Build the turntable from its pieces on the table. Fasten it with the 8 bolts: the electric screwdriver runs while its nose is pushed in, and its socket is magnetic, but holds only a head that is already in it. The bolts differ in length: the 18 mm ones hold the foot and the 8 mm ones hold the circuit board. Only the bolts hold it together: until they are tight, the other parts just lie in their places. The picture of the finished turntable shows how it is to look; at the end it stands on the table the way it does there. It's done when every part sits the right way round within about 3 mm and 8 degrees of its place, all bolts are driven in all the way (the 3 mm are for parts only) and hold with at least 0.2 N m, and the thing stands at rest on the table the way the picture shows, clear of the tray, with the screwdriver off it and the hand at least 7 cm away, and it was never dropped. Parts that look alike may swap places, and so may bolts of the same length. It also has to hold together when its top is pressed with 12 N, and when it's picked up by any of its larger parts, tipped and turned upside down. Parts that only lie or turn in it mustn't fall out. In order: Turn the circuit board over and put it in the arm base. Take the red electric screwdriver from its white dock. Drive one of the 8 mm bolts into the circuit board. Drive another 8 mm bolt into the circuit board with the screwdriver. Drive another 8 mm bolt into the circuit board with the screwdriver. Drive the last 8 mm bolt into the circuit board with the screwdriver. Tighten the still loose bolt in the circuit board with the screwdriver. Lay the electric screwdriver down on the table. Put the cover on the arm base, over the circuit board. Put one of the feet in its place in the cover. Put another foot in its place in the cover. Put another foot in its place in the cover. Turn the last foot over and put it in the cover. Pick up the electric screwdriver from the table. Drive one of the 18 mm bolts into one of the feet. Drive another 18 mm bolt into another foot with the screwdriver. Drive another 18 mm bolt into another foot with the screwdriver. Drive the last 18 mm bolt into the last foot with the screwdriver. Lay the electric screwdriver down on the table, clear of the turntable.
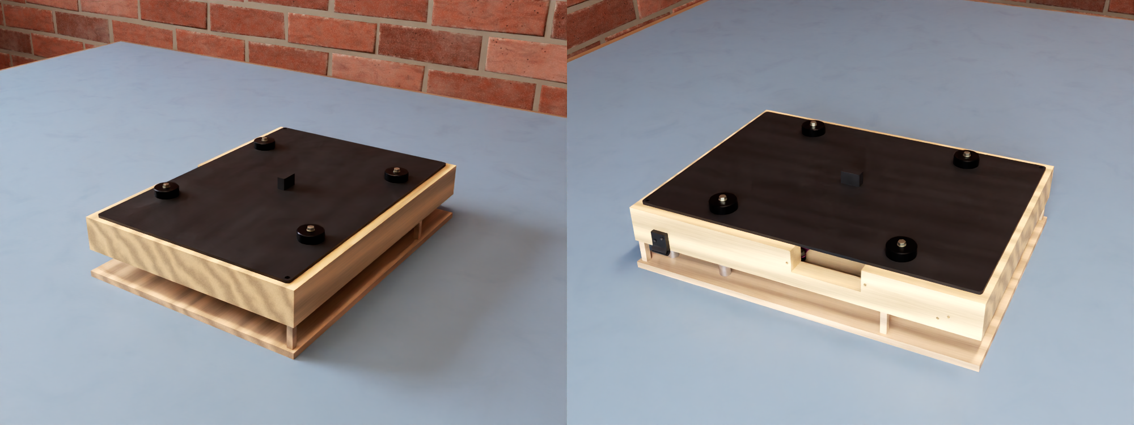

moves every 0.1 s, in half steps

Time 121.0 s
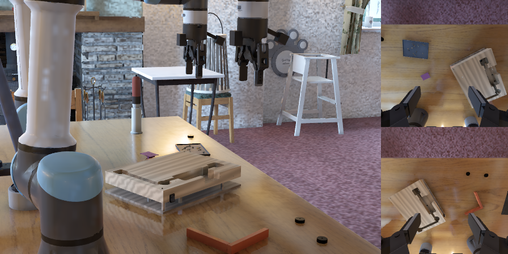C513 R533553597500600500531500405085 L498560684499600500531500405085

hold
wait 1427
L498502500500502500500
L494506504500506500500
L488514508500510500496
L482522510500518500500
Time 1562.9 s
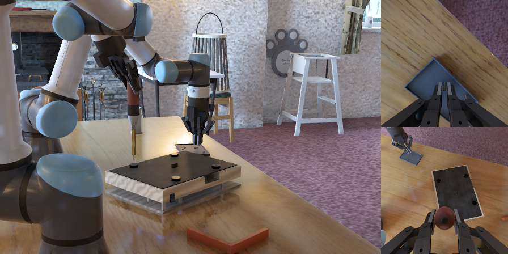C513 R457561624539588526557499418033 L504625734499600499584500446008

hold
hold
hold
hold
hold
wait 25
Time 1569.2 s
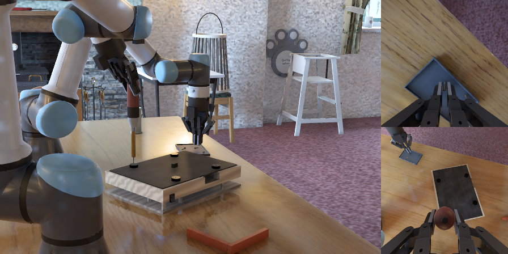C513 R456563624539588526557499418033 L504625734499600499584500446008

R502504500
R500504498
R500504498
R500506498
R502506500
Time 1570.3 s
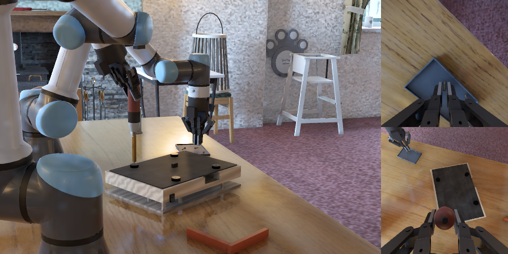C513 R457566624539588526557499418033 L504625734499600499584500446008

hold
R500498500
hold
hold
hold
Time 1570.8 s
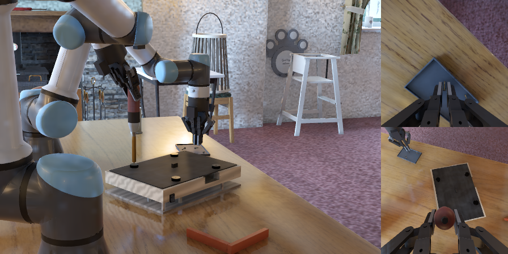C513 R457566624539588526557499418033 L504625734499600499584500446008

hold
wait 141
R500502500
R500508500
R500510500
R500512500
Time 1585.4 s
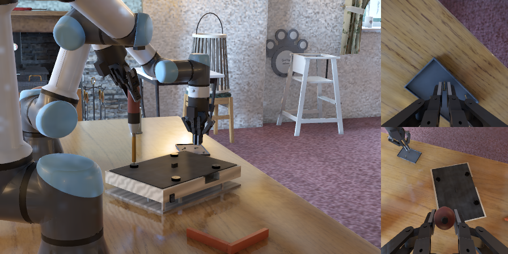C513 R457566624539588526557499418033 L504625734499600499584500446008

R498508500
R498508500
hold
R500510498
hold
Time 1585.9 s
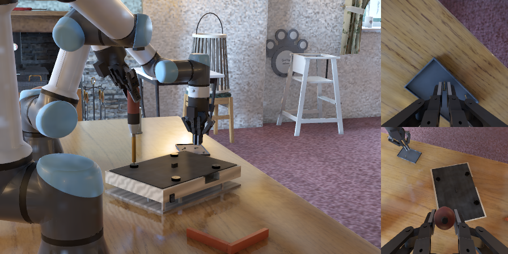C513 R457567624539588526557499418033 L504625734499600499584500446008

R502508498
R504510500
R502510502
hold
R500508502
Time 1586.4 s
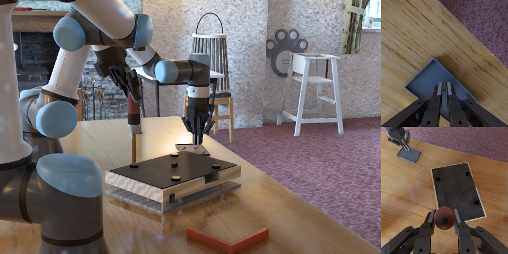C513 R457567624539588526557499418033 L504625734499600499584500446008

R498510502
R498510500
hold
hold
R502510498
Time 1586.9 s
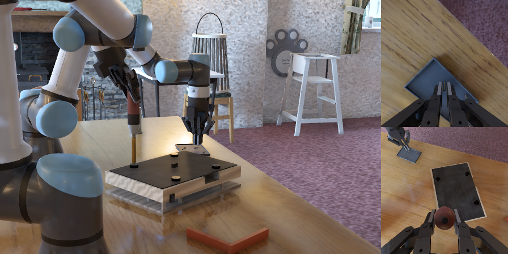C513 R457567624539588526557499418033 L504625734499600499584500446008

hold
hold
R500510500
hold
hold
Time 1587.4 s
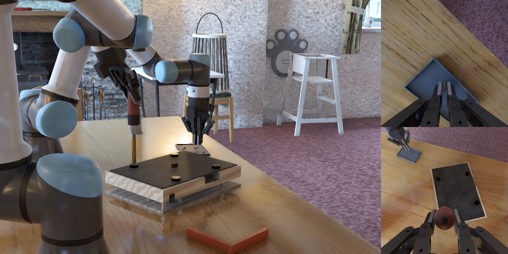C513 R457567624539588526557499418033 L504625734499600499584500446008

hold
R500510500
hold
R500510500
hold
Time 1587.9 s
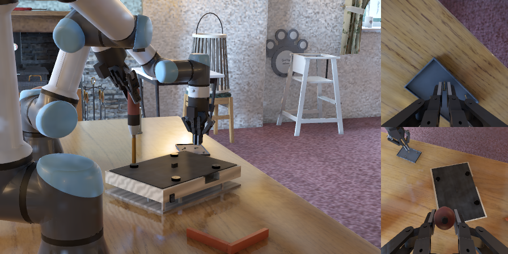C513 R457568624539588526557499418033 L504625734499600499584500446008

R500510500
hold
R500510500
hold
hold
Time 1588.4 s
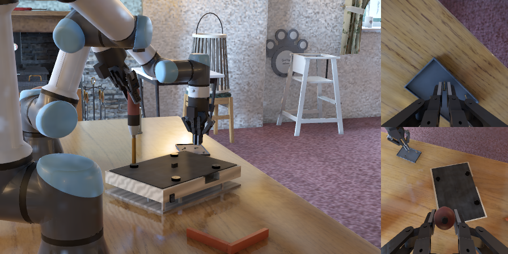C513 R457568624539588526557499418033 L504625734499600499584500446008

R500510500
hold
R500512500
hold
R500510500
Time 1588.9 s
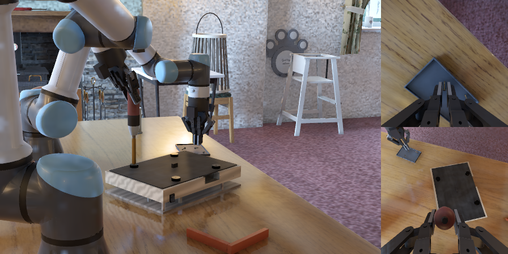C513 R457568624539588526557499418033 L504625734499600499584500446008

hold
hold
hold
hold
R500510500
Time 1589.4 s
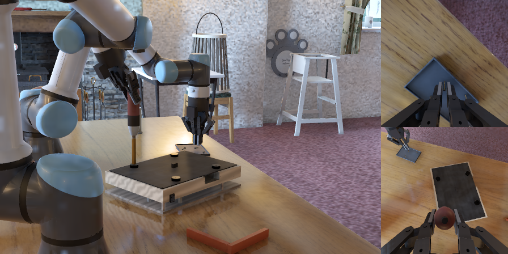C513 R457568624539588526557499418033 L504625734499600499584500446008

hold
hold
R500510500
hold
hold
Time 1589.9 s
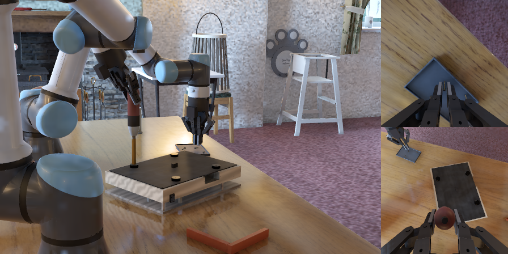C513 R457568624539588526557499418033 L504625734499600499584500446008

R500510500
hold
hold
R500510500
hold
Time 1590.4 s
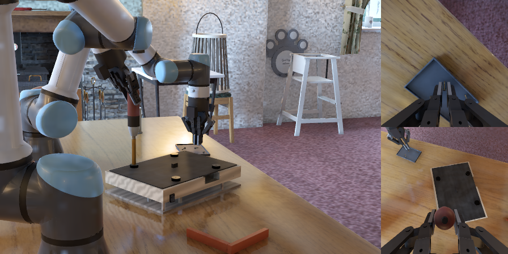C513 R457569624539588526557499418033 L504625734499600499584500446008

R502510500
hold
hold
R500510500500502500500
hold
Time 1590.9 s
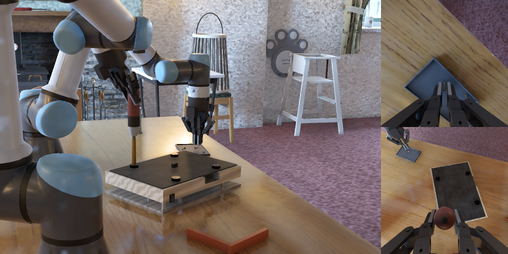C513 R457569624539588526557499418033 L504625734499600499584500446008

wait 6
R500512500
hold
hold
hold
hold
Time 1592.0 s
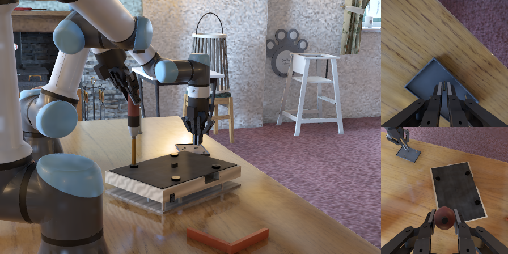C513 R457569624539588526557499418033 L504625734499600499584500446008

hold
hold
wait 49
R500510500
R500506500
R500500500
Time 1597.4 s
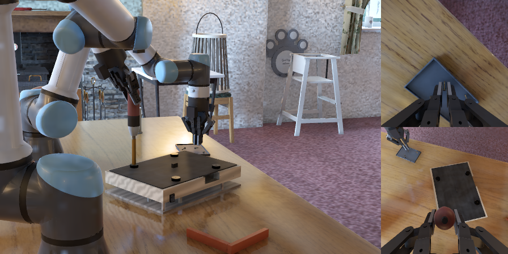C513 R457568624539588526557499418033 L504625734499600499584500446008

R500494500
R500488500
R500480500
R500472500
R500472500
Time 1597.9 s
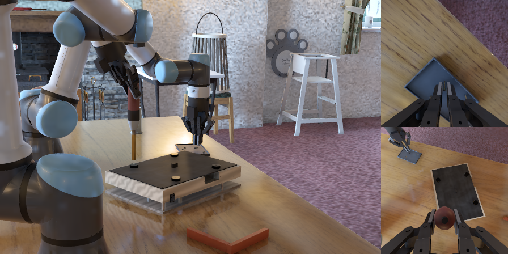C513 R457564624539588526557499418033 L504625734499600499584500446008

R500476500
R500488498
R500494500
hold
hold
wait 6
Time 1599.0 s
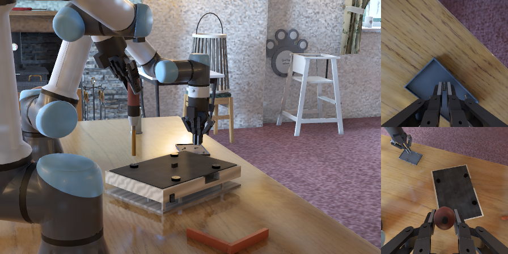C513 R457561624539588526557499418033 L504625734499600499584500446008

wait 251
L500502500
L500506500
L500510500
L500510500
L500508500
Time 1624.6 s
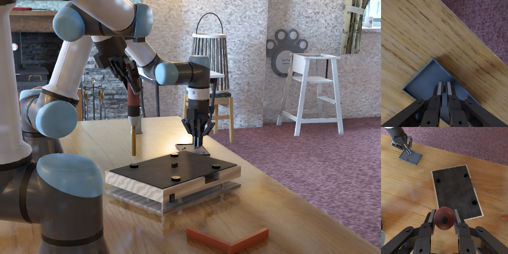C513 R457561624539588526557499418033 L504627734499600499584500446008

L500508500
L500508500
L500508500
L500506500
L500500500
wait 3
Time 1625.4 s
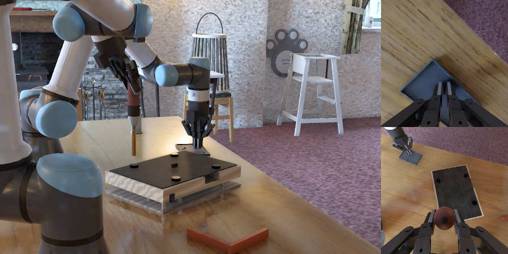C513 R457561624539588526557499418033 L504629734499600499584500446008

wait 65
L500502500
hold
L500502500500500500495
hold
hold
hold
hold
R502488502 L500492500
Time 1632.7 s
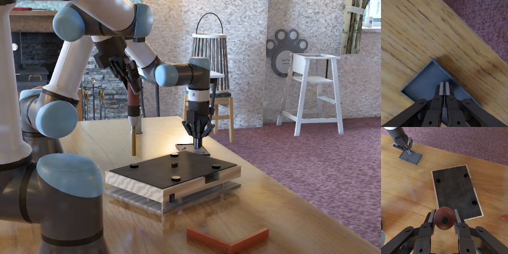C513 R457561624539588526557499418033 L504629734499600499584500446002

R504476506 L498478500
R516474522 L500464494494498502500
R531482543 L500456486486496504500
R547486559 L500464476478494506500
R555486569 L499476470472494507500
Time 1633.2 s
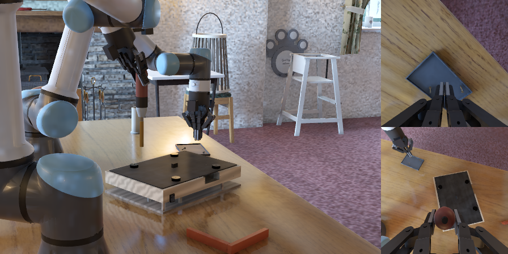C513 R462557631539589525557499418033 L504620732498600492586498448002

R559488573 L499486466466492509500
R561488575 L499488466464492509500
R561488575 L499490464464492511500
R561488575 L499490464464492511500
R561486575 L501488466464492511500
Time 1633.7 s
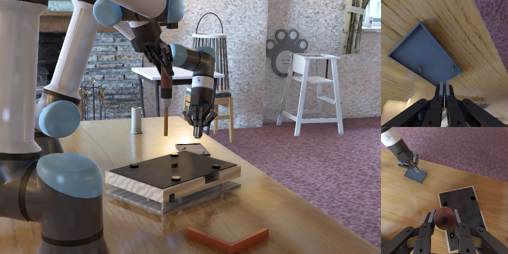C513 R480553653539589525557498418033 L503616722491591460590490458002

R563486577 L501488466464492513500
R561486575 L499488464464492513500
R557486573 L499488464464492513500
R551486567 L501488466464492513500
R545490559 L501488466464494513500
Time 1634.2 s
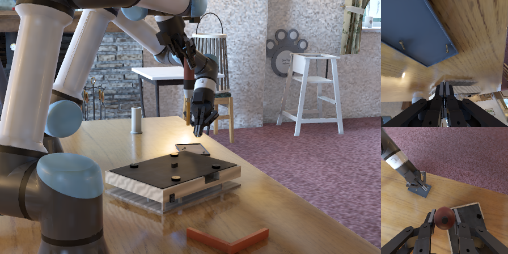C513 R496550674539589525557498418033 L503612712486572432594489468002

R533492543 L499488466466494513500
R522494526 L499488466466494515500
R510494514502502498500 L499488466464494515500
R504498506 L499488466464496515500
L499488466464496517500
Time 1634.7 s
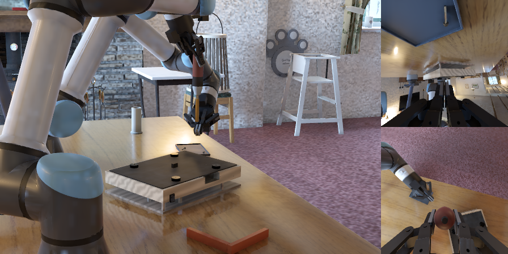C513 R501549681539588525556499417033 L503609704482548414597492476002

L501486464466496517500
L499488458466498515500
L497490450468498515500
L493496446474498512500
L491502444482498508500
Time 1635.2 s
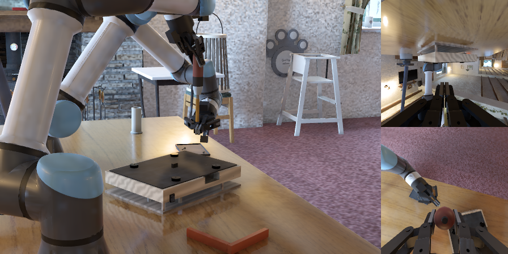C513 R501549681540588525556499417033 L503606692480519404598500480002

L491504454
L493504468
L496502482500500500500
hold
hold
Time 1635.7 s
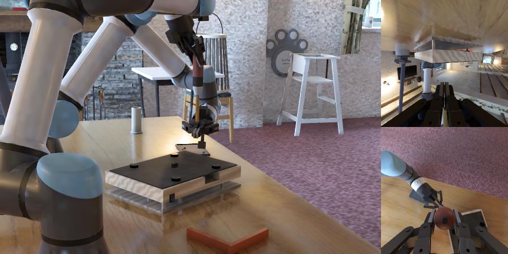C513 R501549681540588525556499417033 L501606683480512403598501480002

hold
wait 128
R496508498
R494520494
R494526494
R496522496
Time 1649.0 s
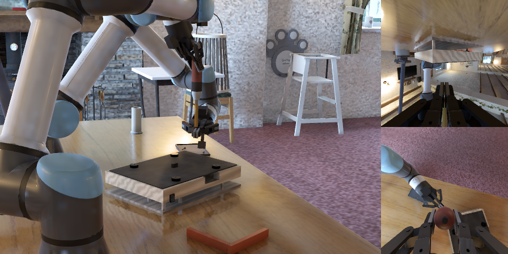C513 R500553680540588526556499417033 L501606683480512403598501480002

R500514500
R504508502
R502504502
R494500502
R492498500
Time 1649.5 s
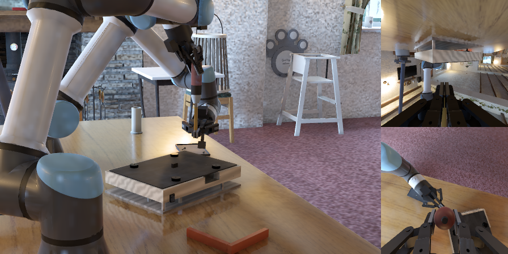C513 R500555680540588525556499417033 L501606683480512403598501480002

R494498494
R500498492
R506498496
hold
R504498504
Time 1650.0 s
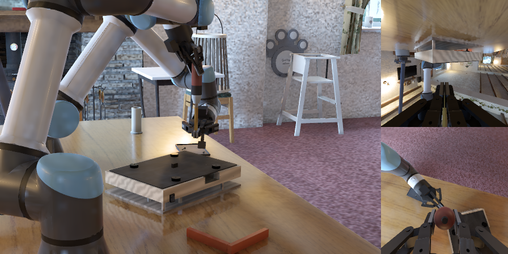C513 R500555679540588525556499417033 L501606683480512403598501480002

R500498506 L500498500
R496500504
R494500500
R496500496
R500500494
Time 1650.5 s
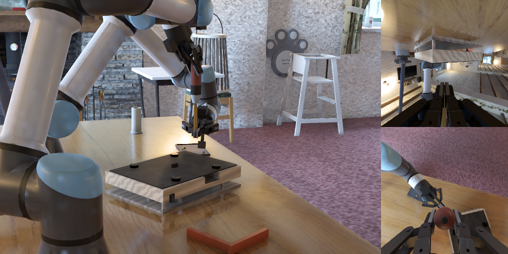C513 R500555680540588526556499417033 L501606683480513403598501480002

R504500496
R504500500
R502500502
R500500504
R498500502
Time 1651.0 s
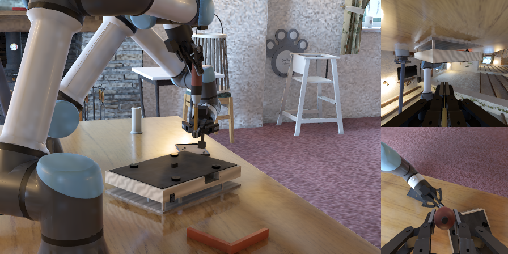C513 R500555680539588525556499417033 L501606683481513403598501481002

hold
hold
R500500498
hold
hold
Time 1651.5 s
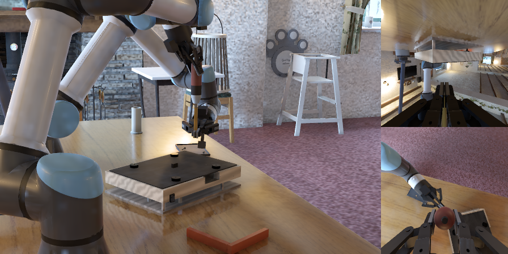C513 R500555680540588526556499417033 L501606683480513403598501480002

hold
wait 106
R500500500500490500500
R500500500500476500500
R500500500500466500500
R500500500500462500500
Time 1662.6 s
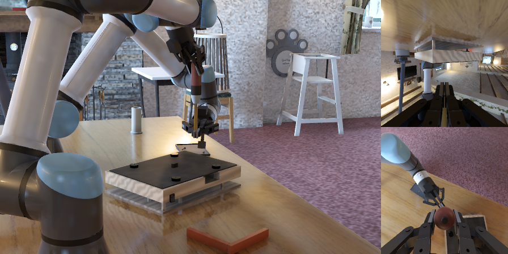C513 R500556680535588531568499427033 L501606683481513403598501481002

R502498498500462502500
R502500498500462502500
R500500500500462500500
R500500500500462500500
R500500500500462500500
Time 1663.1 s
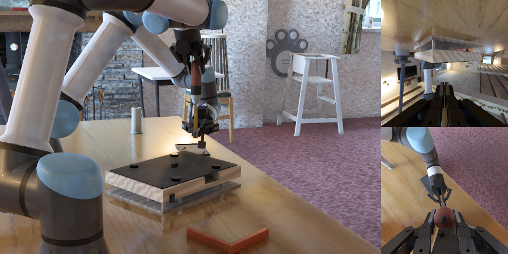C513 R500556680520588543592499460033 L501606683480513403598501480002

R502500500500462500500
R500500500500462500500
R502498500500464500500 L500500500
R502496498500462500500
R500496498500462500500
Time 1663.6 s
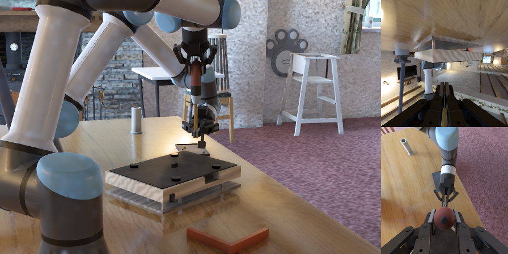C513 R500556679504588547600498495033 L501606683481512403598501481001

R502496500500462500500
R500496500500462500500
R502496498500464500500
R502496498500464500500
R500498500500470500500
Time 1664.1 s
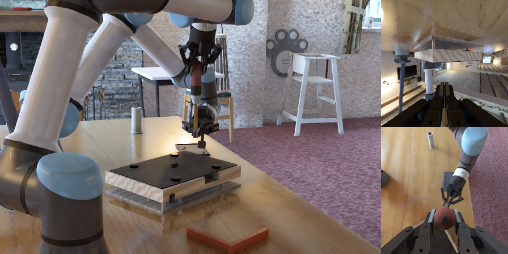C513 R500556679487588545595498530033 L501606683481512403598501481001

hold
R500498500
hold
hold
hold
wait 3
